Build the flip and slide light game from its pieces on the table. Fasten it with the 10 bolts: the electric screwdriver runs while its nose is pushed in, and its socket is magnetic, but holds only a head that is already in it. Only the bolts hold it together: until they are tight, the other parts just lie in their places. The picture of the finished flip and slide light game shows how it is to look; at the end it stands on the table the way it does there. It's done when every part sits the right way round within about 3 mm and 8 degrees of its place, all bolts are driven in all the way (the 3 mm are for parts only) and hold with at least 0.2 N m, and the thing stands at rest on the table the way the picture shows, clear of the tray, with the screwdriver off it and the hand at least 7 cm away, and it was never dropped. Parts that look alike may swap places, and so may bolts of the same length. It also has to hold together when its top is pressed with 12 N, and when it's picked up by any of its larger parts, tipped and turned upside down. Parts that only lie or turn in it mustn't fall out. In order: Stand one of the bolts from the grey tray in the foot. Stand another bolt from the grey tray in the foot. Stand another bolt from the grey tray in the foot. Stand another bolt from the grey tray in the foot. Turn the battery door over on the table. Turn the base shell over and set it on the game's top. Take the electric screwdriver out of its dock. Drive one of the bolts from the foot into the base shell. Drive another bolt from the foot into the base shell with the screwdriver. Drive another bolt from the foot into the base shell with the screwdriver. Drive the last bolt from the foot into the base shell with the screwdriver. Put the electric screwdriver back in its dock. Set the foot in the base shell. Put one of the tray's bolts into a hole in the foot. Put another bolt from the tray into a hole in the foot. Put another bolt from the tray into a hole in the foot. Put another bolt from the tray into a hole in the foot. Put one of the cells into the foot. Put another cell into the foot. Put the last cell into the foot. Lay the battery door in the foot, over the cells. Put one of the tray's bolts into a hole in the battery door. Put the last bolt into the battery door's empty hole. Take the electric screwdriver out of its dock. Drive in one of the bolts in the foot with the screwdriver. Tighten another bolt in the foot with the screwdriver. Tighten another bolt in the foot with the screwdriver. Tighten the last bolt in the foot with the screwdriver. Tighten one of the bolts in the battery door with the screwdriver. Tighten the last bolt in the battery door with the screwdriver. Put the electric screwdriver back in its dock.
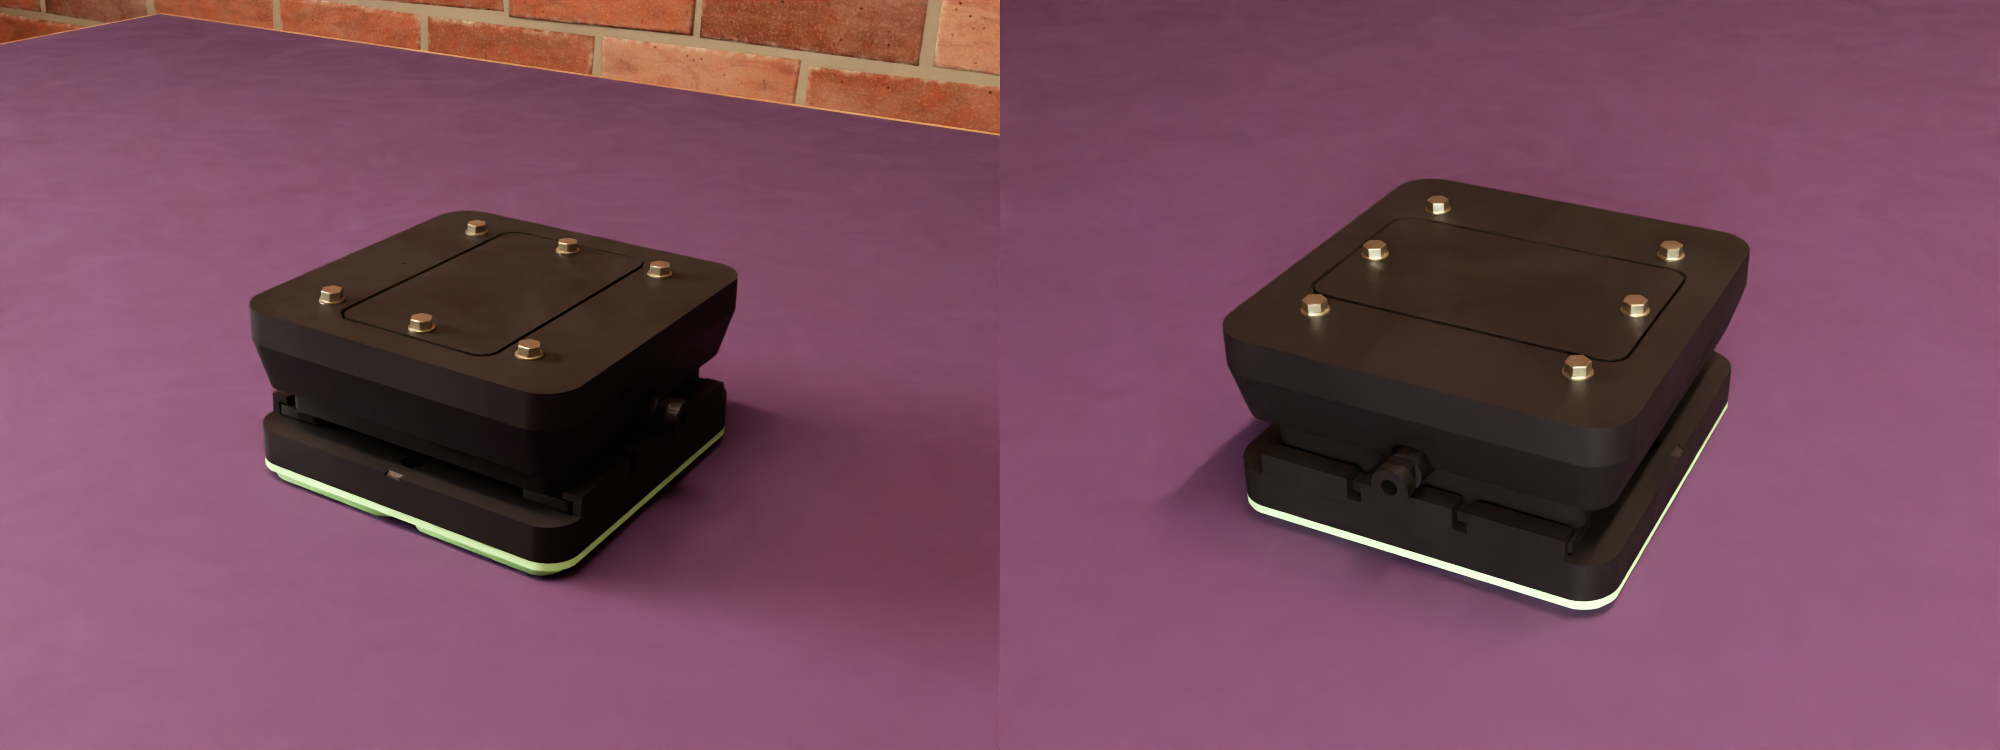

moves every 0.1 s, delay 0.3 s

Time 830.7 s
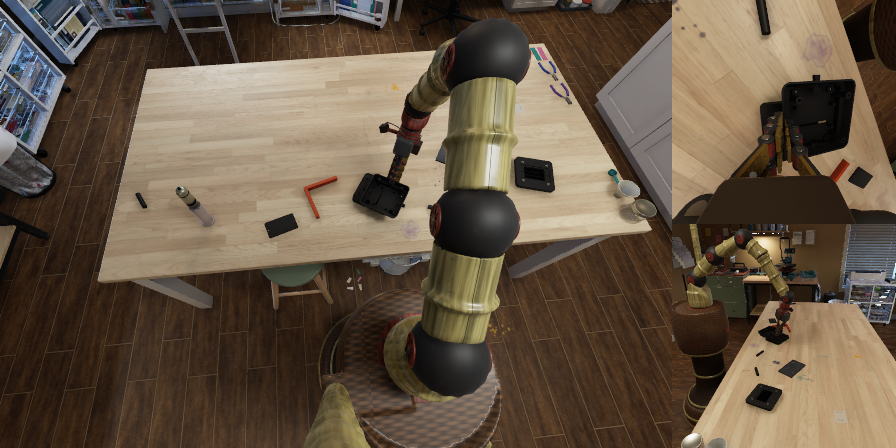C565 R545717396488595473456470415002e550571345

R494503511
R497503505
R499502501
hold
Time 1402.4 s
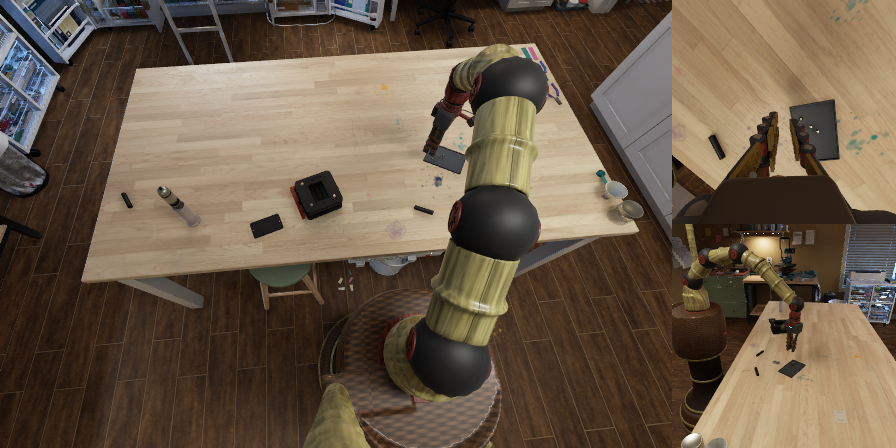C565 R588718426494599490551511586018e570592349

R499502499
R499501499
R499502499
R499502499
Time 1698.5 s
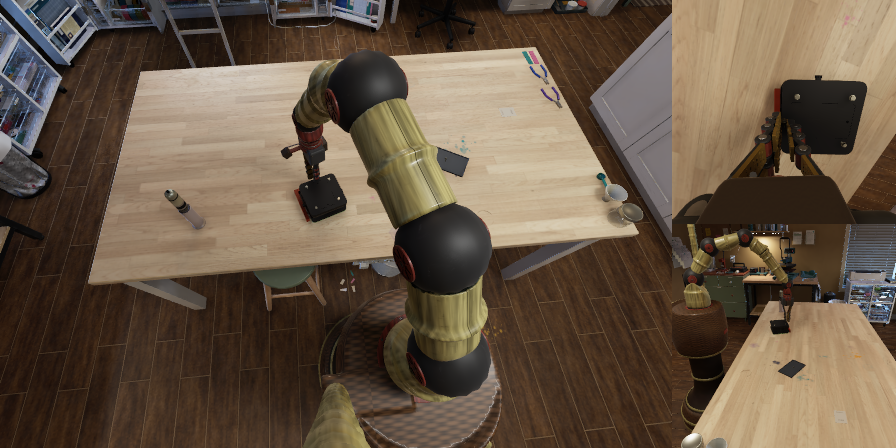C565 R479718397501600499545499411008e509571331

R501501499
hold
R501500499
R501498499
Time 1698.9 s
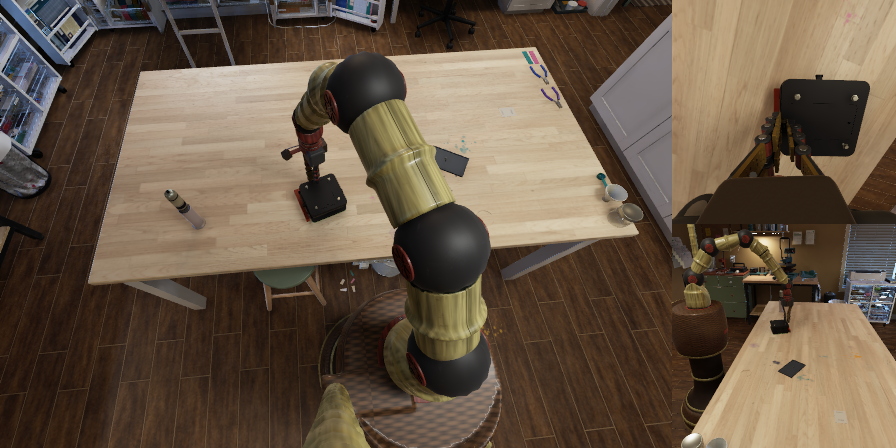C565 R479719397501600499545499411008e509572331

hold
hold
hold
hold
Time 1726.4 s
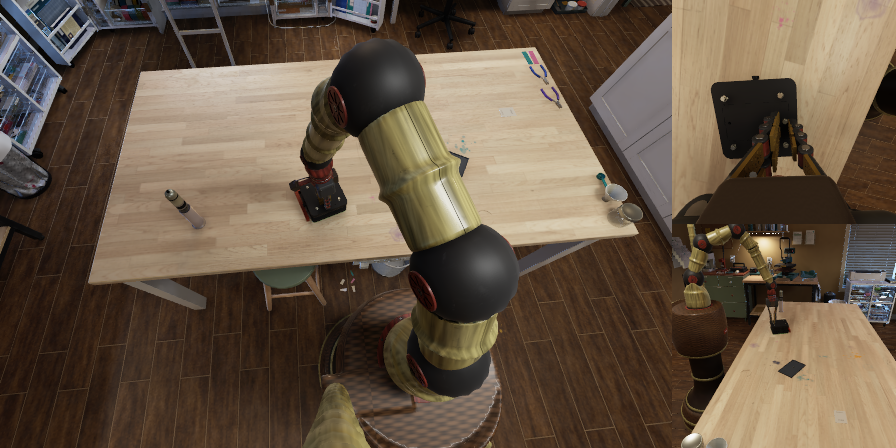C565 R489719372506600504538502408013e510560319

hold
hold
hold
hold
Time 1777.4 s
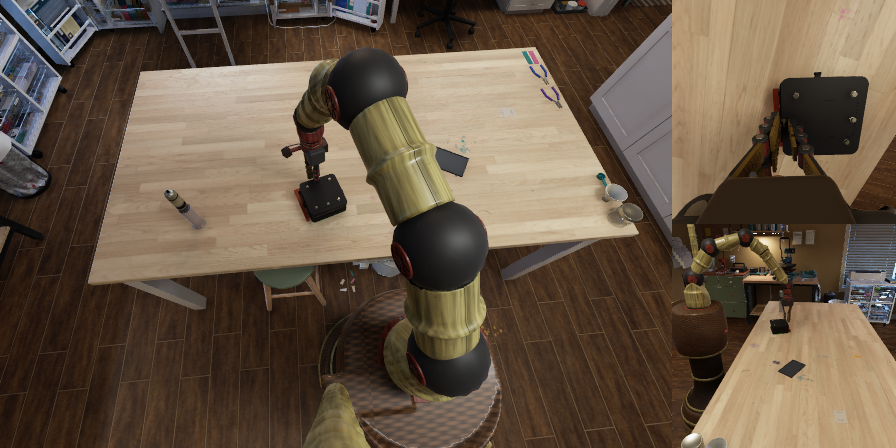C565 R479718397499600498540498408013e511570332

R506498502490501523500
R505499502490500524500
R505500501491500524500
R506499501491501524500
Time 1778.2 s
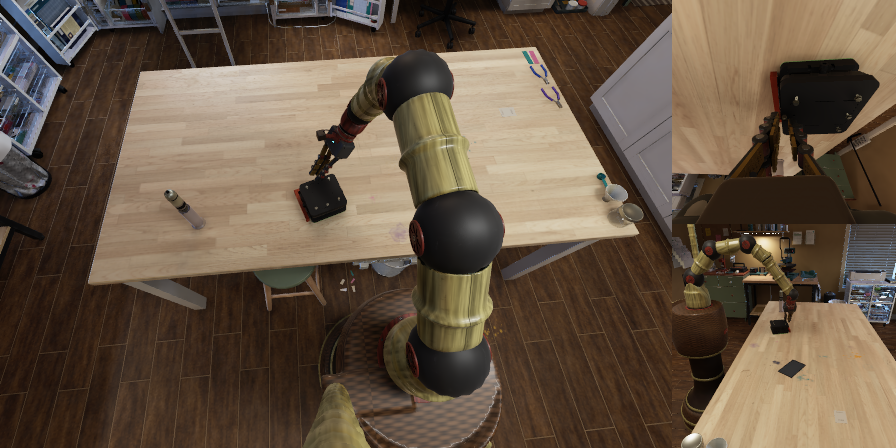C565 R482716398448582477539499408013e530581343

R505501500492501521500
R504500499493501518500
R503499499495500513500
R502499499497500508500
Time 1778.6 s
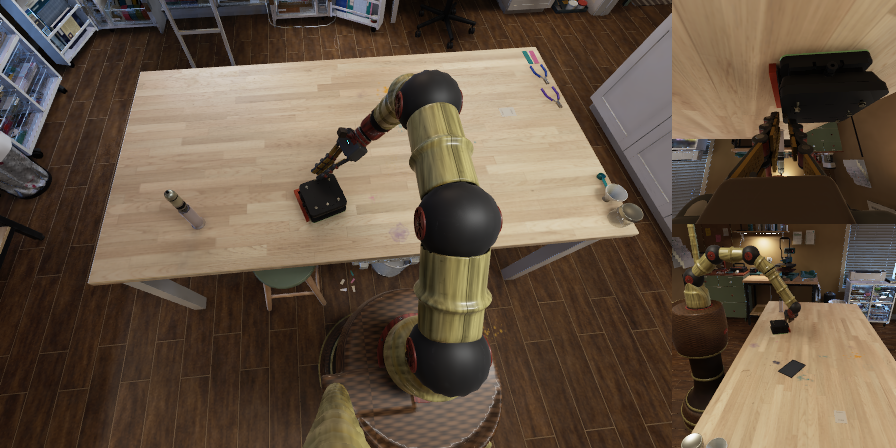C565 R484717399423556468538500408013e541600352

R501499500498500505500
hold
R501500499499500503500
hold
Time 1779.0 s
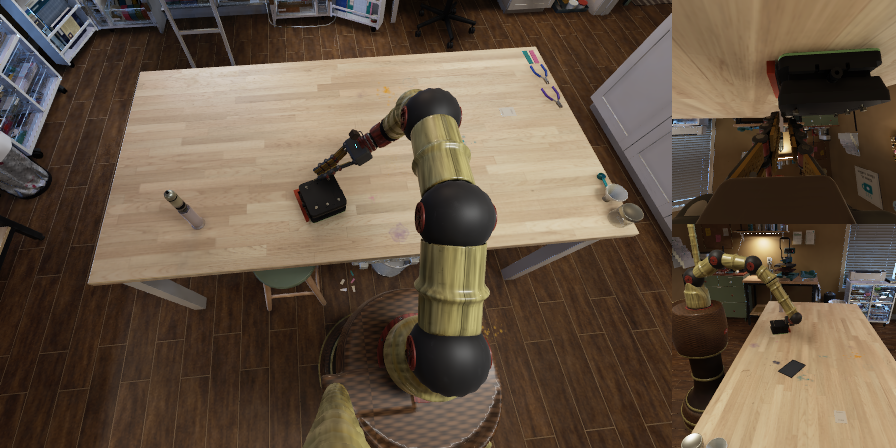C565 R485717399416542465538500408013e544607354

hold
hold
hold
hold
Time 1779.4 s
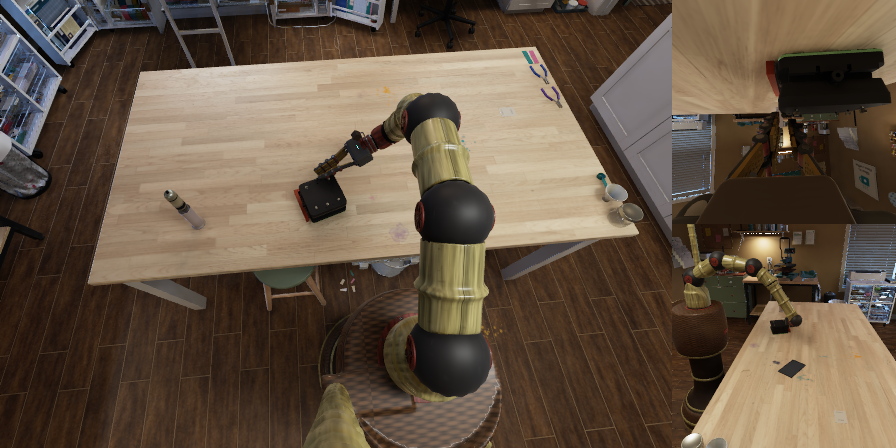C565 R485717399414538464538500408013e544611355

hold
hold
hold
hold
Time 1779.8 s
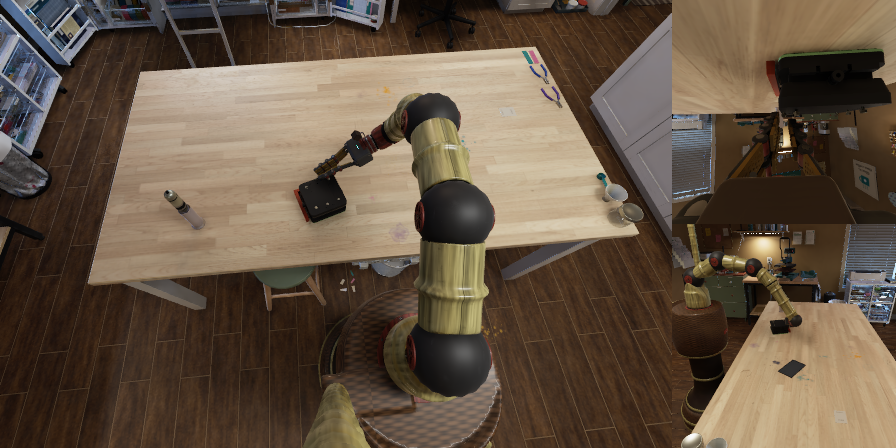C565 R485717399414538464538500408013e544611355

hold
hold
hold
hold
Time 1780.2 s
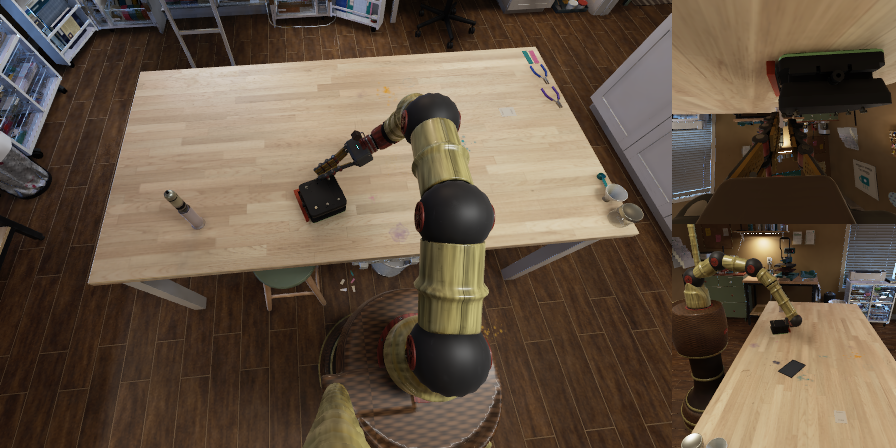C565 R485717399414538464538500408013e544611355

hold
hold
hold
hold
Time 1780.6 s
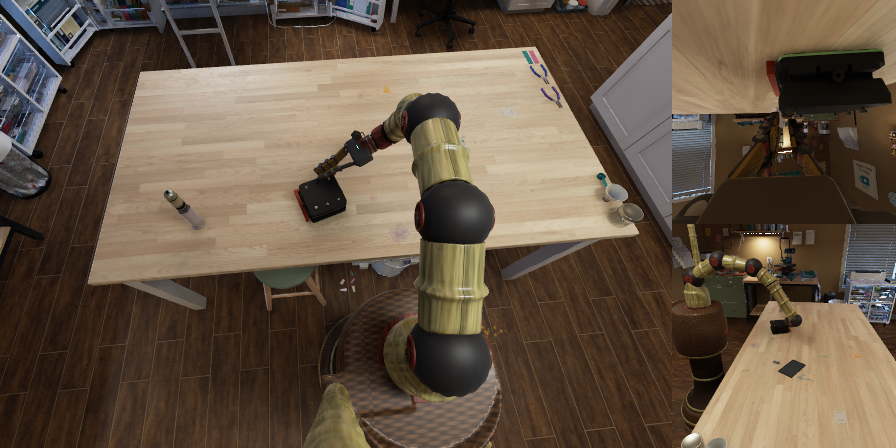C565 R485717399414538464538500408013e544611355

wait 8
R499499498
R498500497
R497500497
R497500498
R498500498
R499501498
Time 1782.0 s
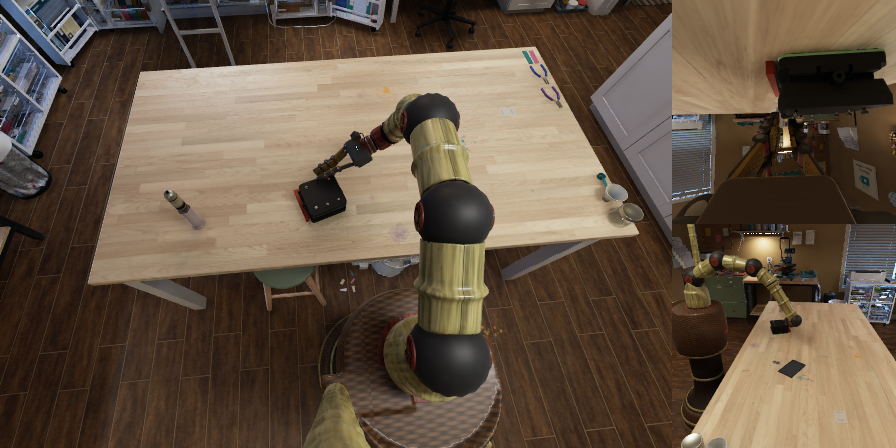C565 R484718399414538464538500408013e544611355

R499501498
R499501498
R499500498
R500499498
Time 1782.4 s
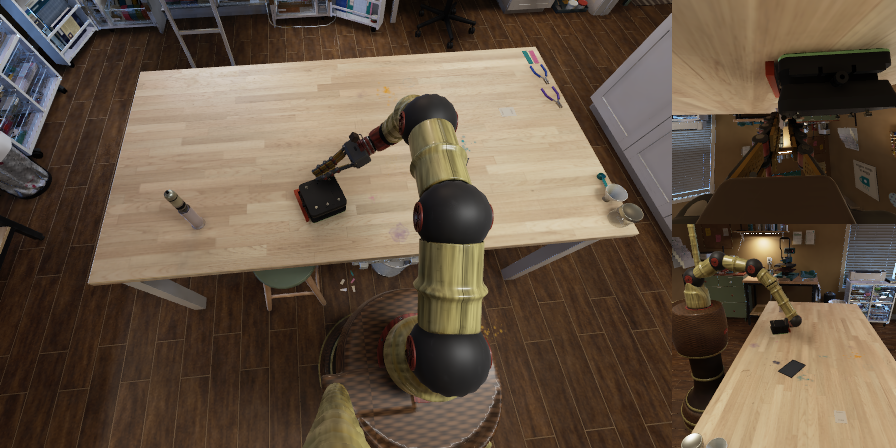C565 R483719399414538464538500408013e543611355

R500499498
hold
R500499499
R500498499
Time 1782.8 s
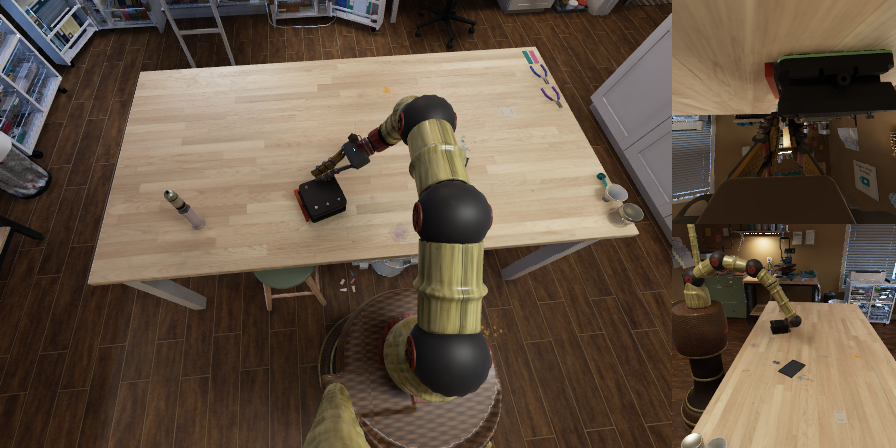C565 R482719398414538464538500408013e543612355

R500499499
R500499498
hold
R500499499
R500499499
hold
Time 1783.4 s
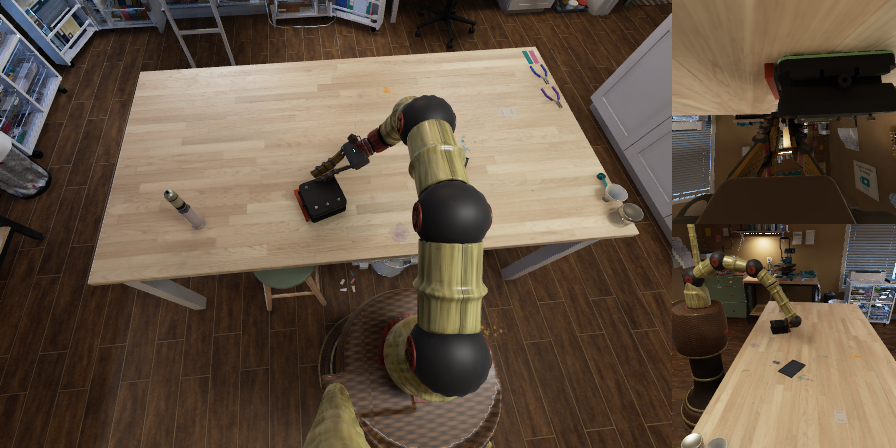C565 R482720398414538464538500408013e543612355

R500499498
R499499498
hold
R501498499
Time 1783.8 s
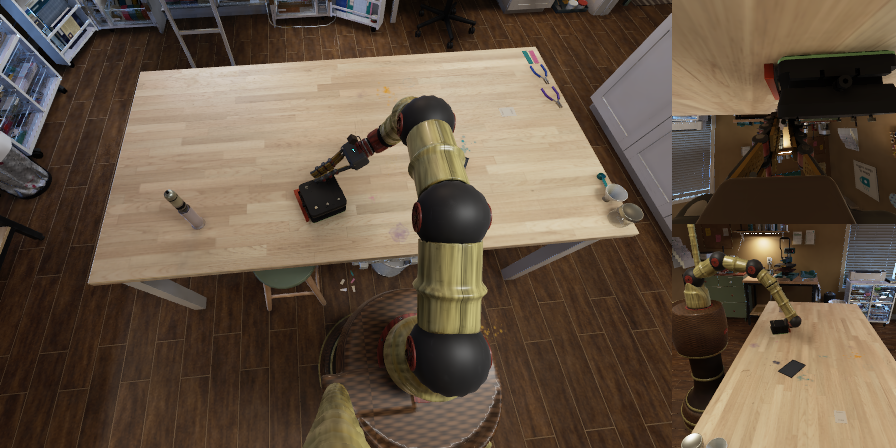C565 R482720398414538464538500408013e543612356

hold
hold
hold
hold
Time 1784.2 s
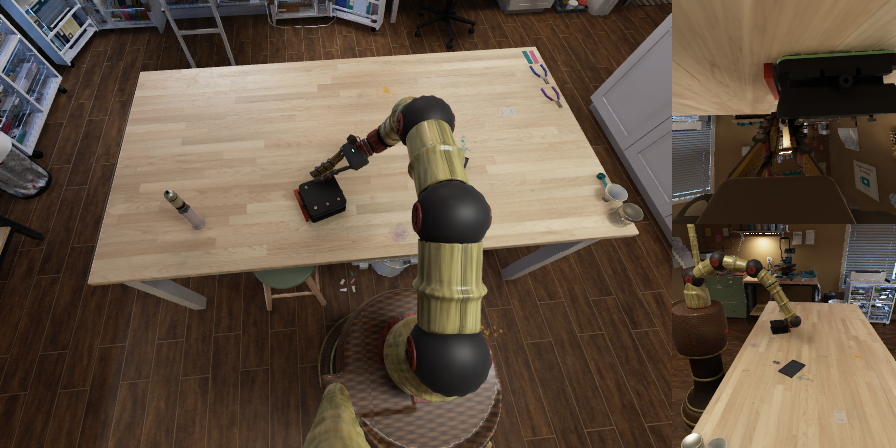C565 R482720398414538464538500408013e542612356

hold
hold
R502497500
R502497500500500501493
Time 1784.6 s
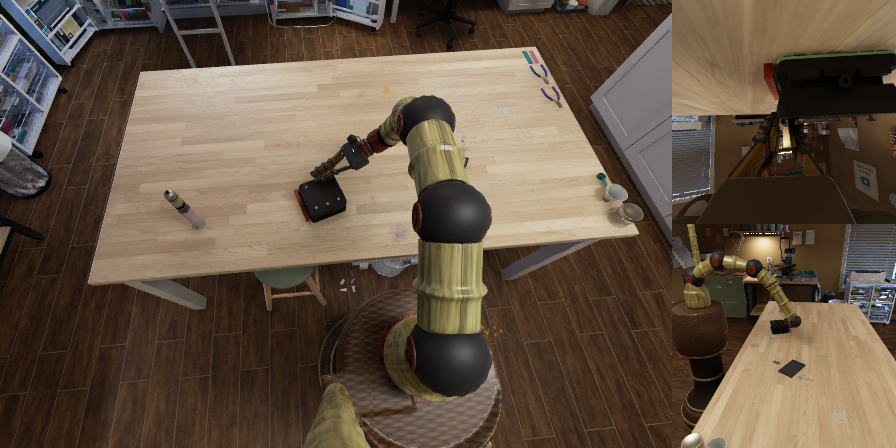C565 R482720398414538464538500408013e542612356

hold
hold
hold
hold
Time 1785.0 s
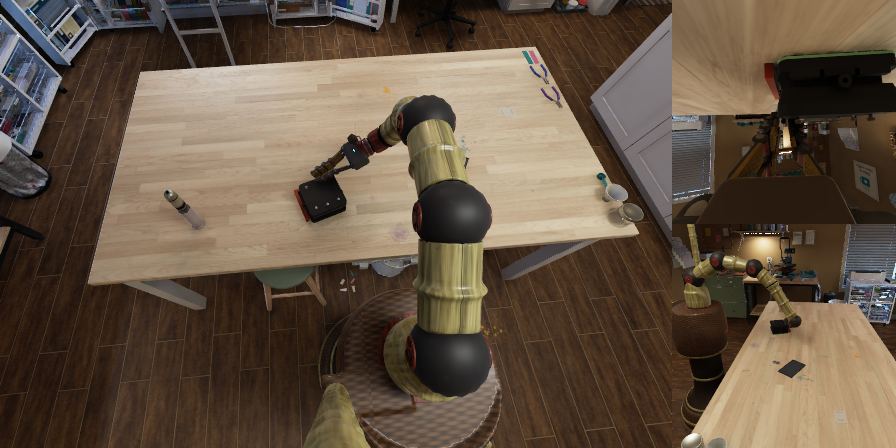C565 R482720398414537464538500408013e543612356

hold
hold
R501498498500500500497
R501498498500500500497
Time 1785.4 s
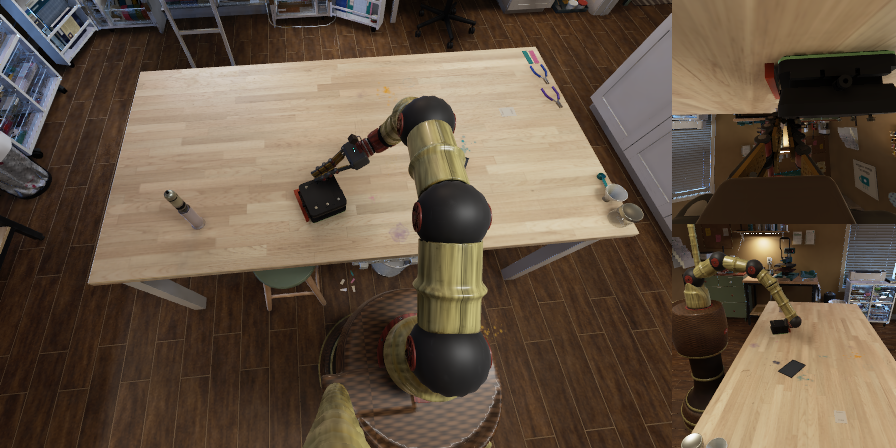C565 R482720398414537464538500408009e543612356

R501498499500500500497
hold
hold
hold
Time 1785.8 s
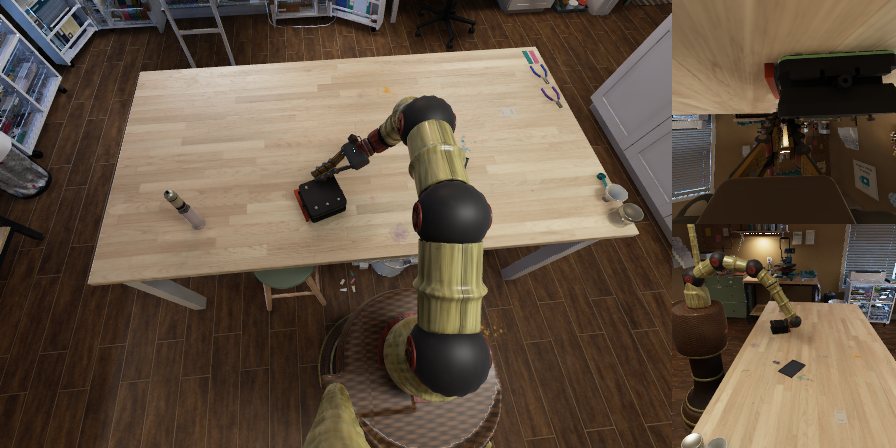C565 R482720398414537465538500408008e543612355

hold
hold
hold
hold
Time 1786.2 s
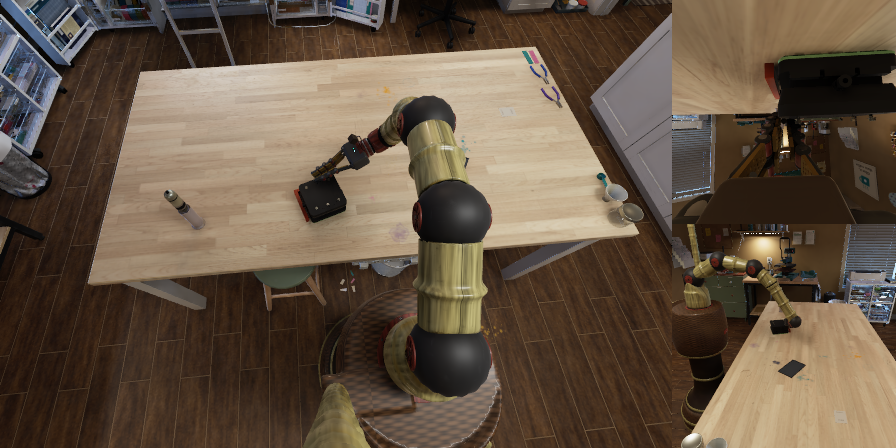C565 R482720398414537465538500408008e543612356

hold
hold
hold
hold
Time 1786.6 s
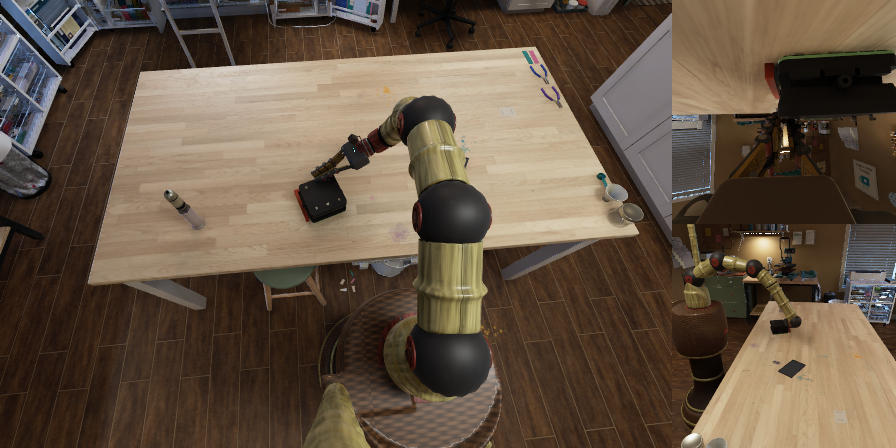C565 R482720398414537464538500408008e543612356

hold
hold
hold
hold
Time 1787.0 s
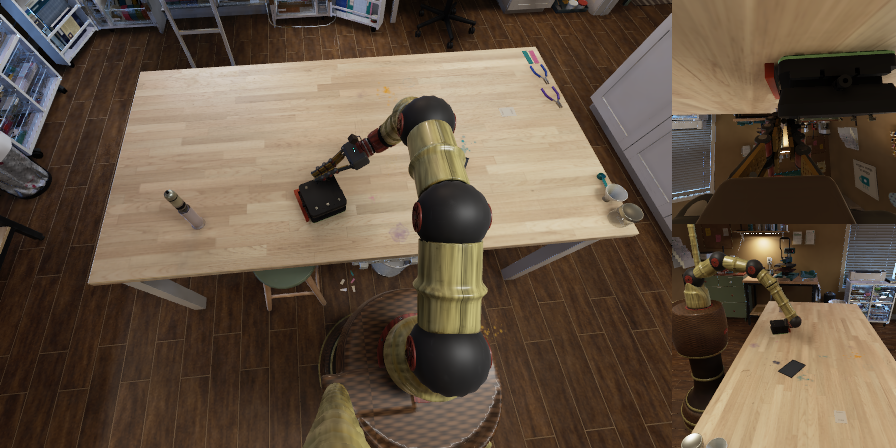C565 R482720398414537464538500408008e543612356

hold
hold
hold
hold
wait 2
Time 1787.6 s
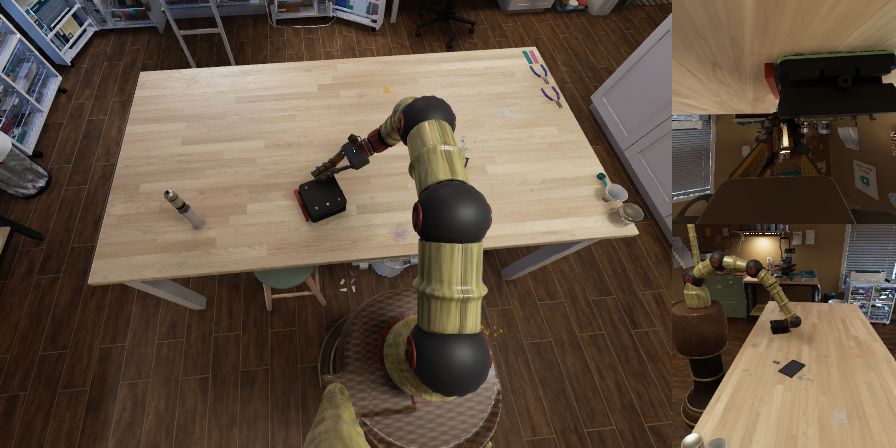C565 R482720398414537464538500408008e543612356

hold
hold
hold
hold
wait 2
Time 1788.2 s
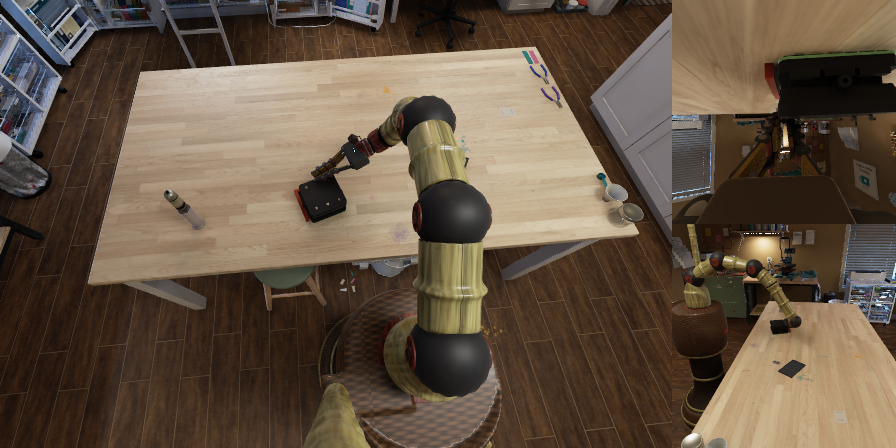C565 R482720398414537464538500408008e543612356

hold
hold
hold
hold
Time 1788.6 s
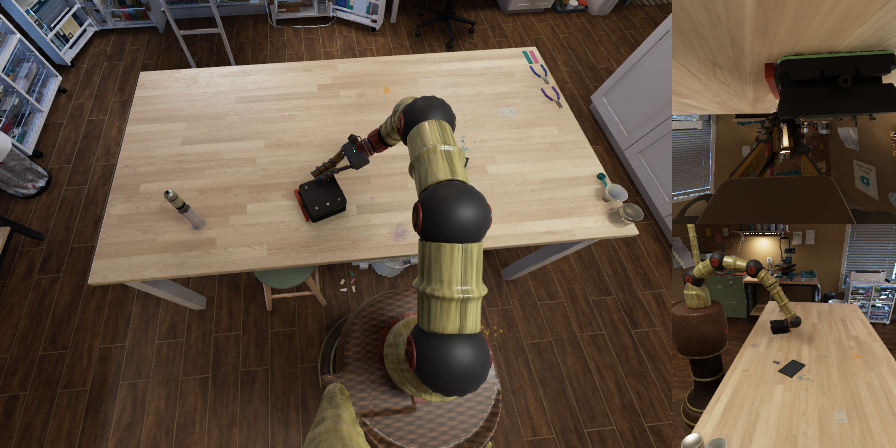C565 R482720398414537464538500408008e543612356

hold
hold
hold
R500497498
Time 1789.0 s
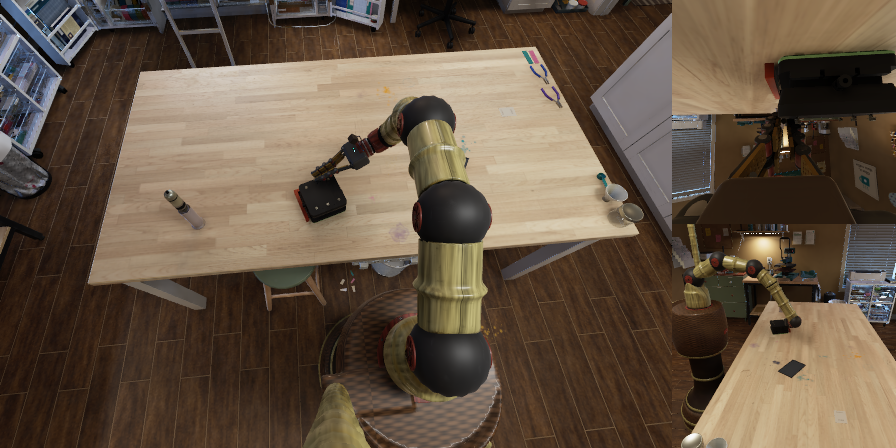C565 R482720398414537464538500408008e543612356

R500491498
R501486498501500498500
R501486498503500492500
R501489497505500486500
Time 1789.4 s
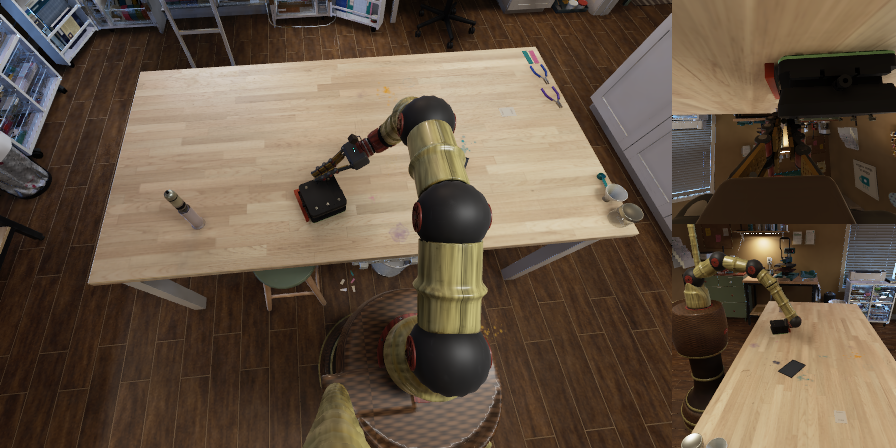C565 R482720398414537465538500408008e543612355

R500491496508501481500
R499493495509501479500
R499493495510500478500
R499494496509500477500
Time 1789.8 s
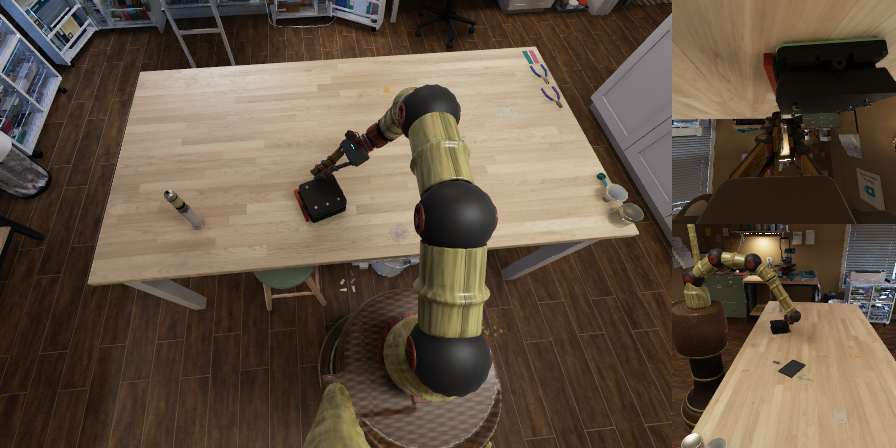C565 R482715397420550467538500407008e540597351

R499495496509500477500
R498496495509500477500
R499496495509500477500
R499495495509500478500
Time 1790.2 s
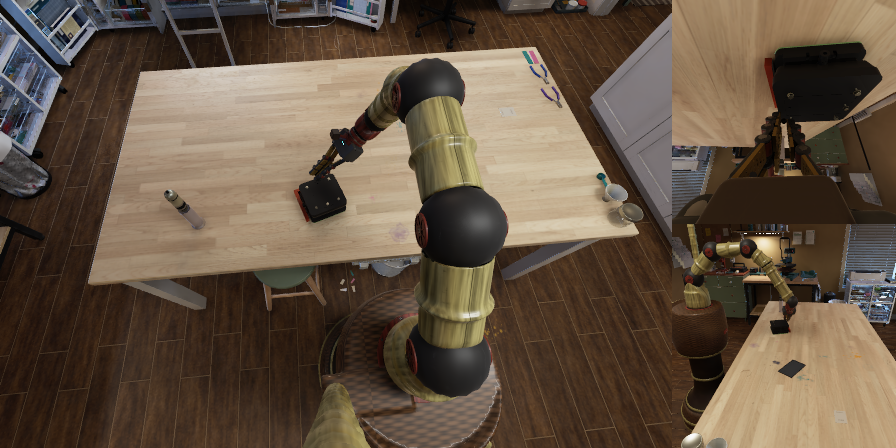C565 R481714396436573475537501407008e534583345

R499496495510500478500
R498497495510500477500
R498498495509500477500
R498498495509500478500
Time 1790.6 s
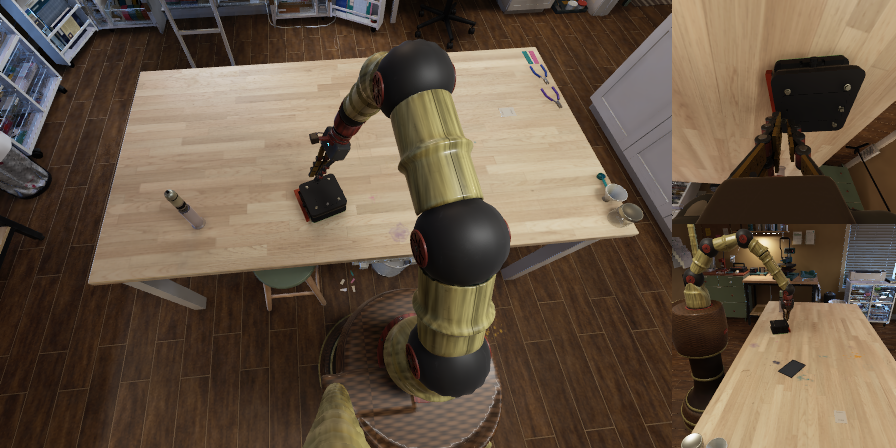C565 R481713395466593488536501407008e522568333

R499500495508499480500
R499500496507499483500
R500502497504500490500
R501503499502500495500
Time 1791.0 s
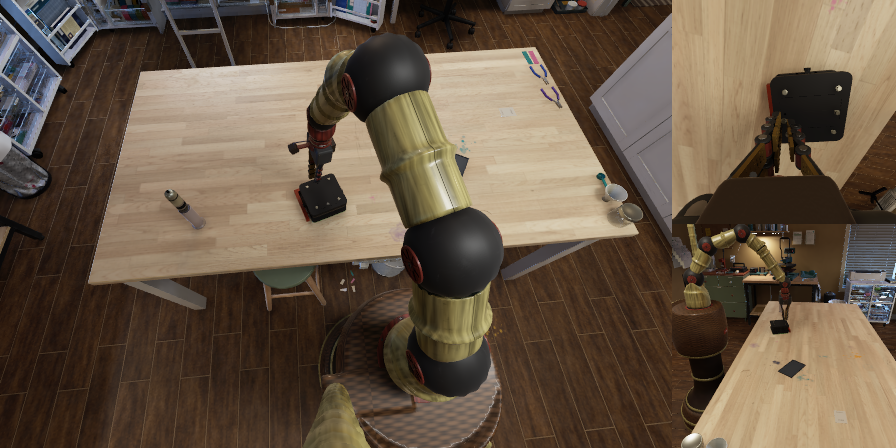C565 R480713393492600499537502407008e513564329

R503503499501500498500
R502502499
R501502499
R500501499
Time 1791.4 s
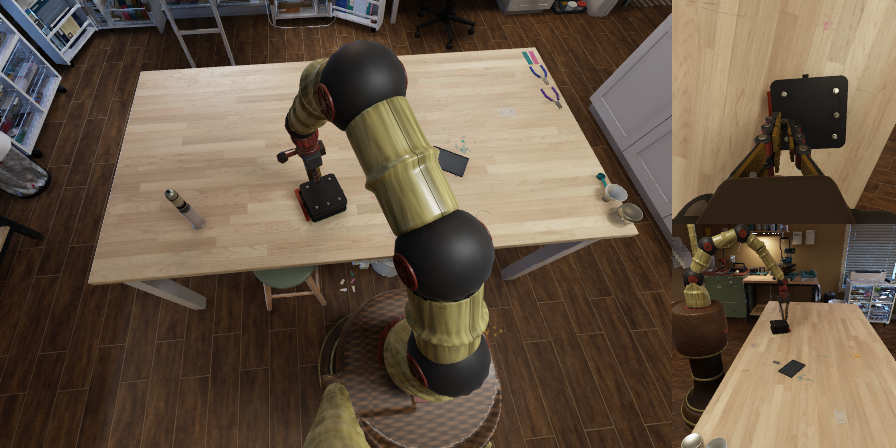C565 R480714393509599506538502407008e507565326

hold
hold
hold
hold
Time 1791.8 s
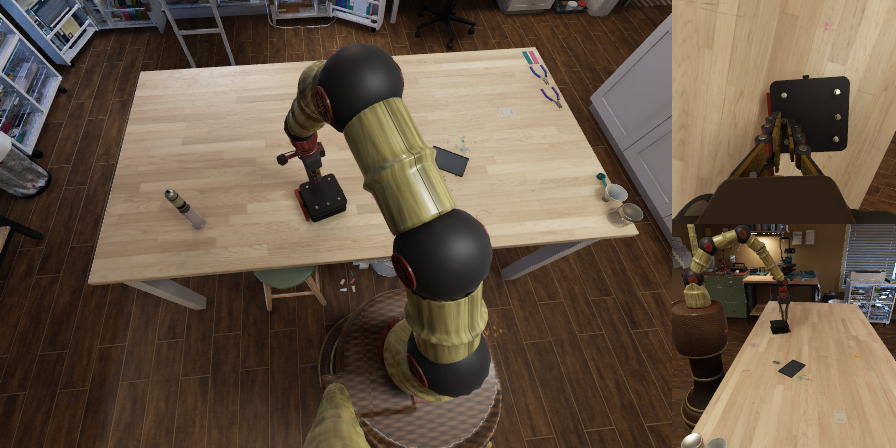C565 R480715393509599506538503407008e506566327

R501499499
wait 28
R500499499
R499501499
R499502500
R501502500
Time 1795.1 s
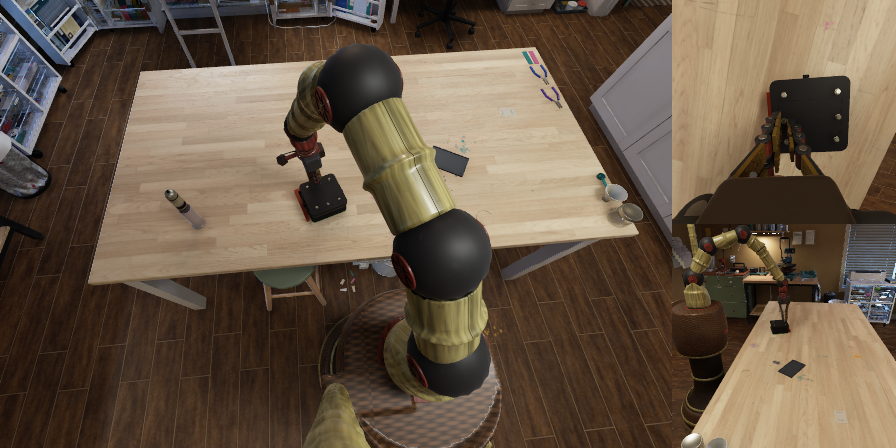C565 R480716393509599506538503407008e506566327

R502502500
R503502499
R502501499
R502501499
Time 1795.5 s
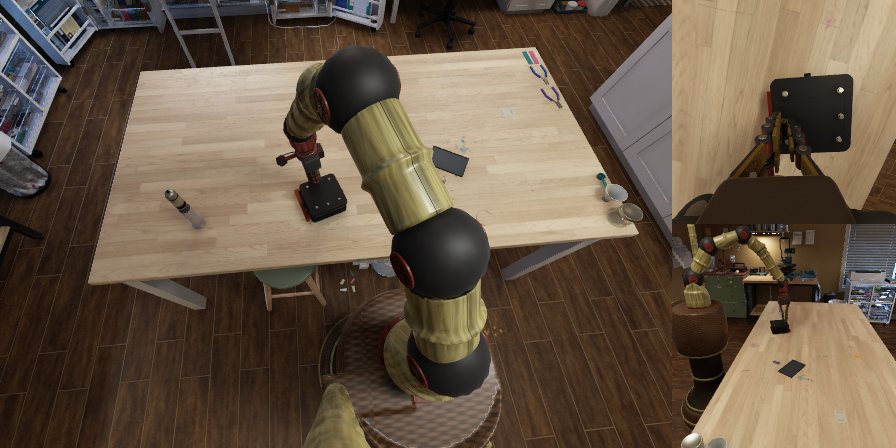C565 R480717393509599506538503407008e505567327

R501501499
R501501499
hold
hold
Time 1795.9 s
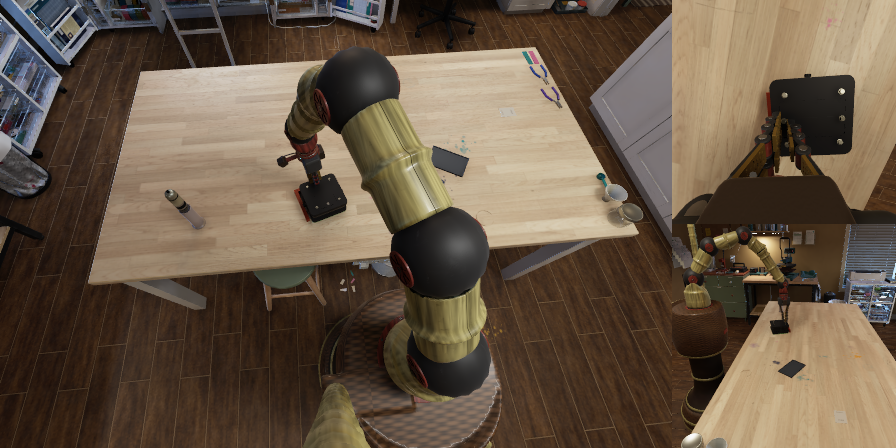C565 R480719393509599506538503407008e505568328

hold
R501498499500500500505
hold
hold
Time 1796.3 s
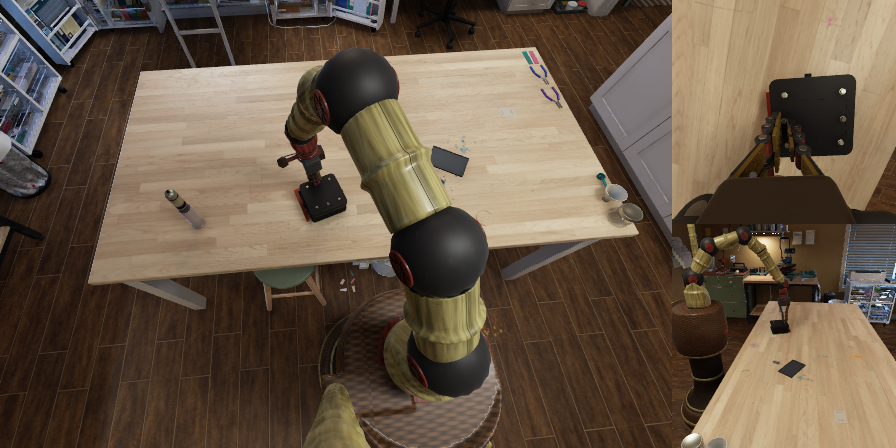C565 R480719393509599506538503407008e505568328

hold
hold
hold
hold
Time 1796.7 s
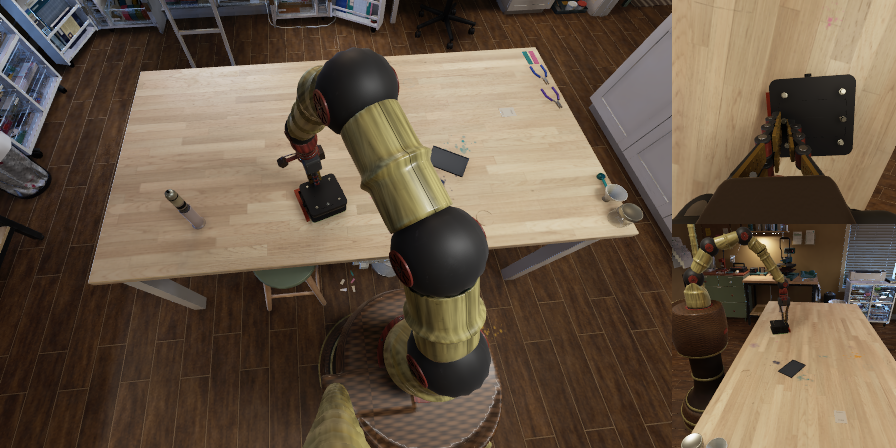C565 R480719393509599506538502407010e505568328

hold
hold
hold
hold
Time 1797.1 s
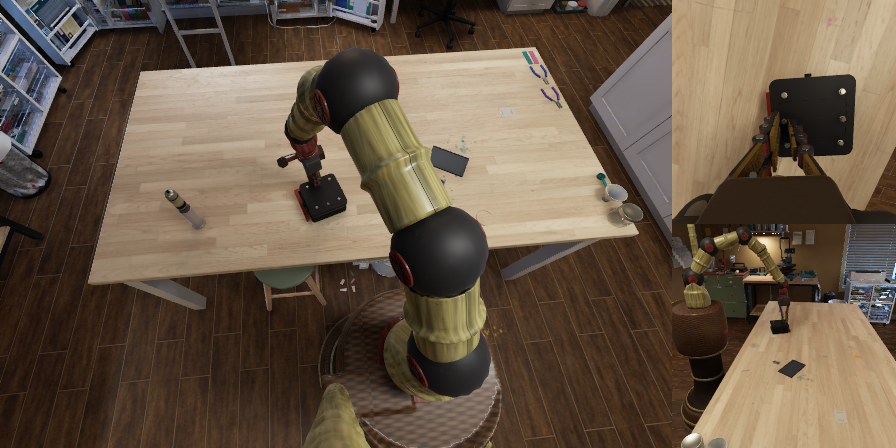C565 R480719393509599506538502407013e505568328

hold
hold
hold
hold
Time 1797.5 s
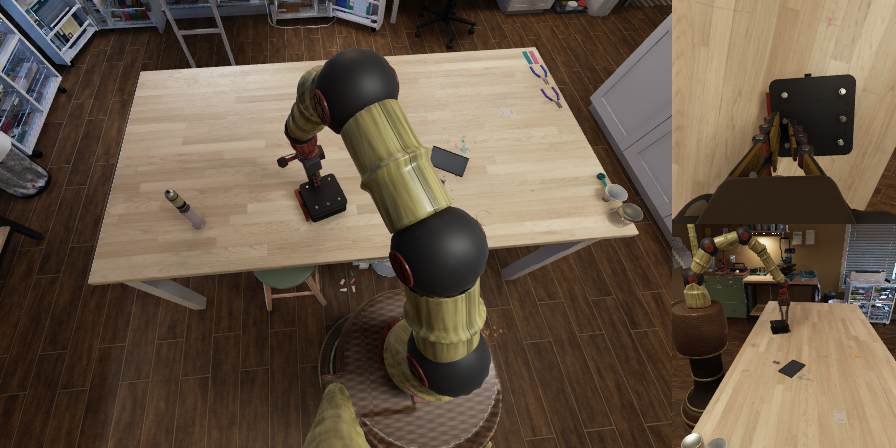C565 R480719393509599506538502407013e505568328

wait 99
R501497499
R501492499
R501484499
R501473499
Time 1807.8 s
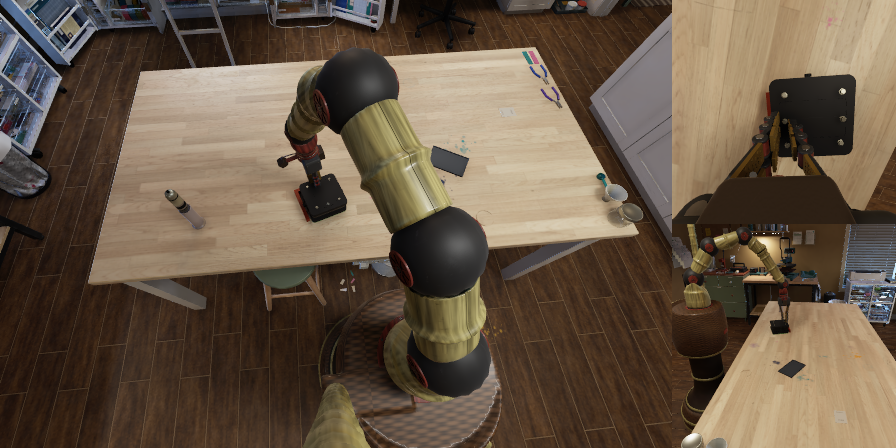C565 R480719393509599506538502407013e505568328

R500463498
R497453498
R493449497500499500500
R488447495
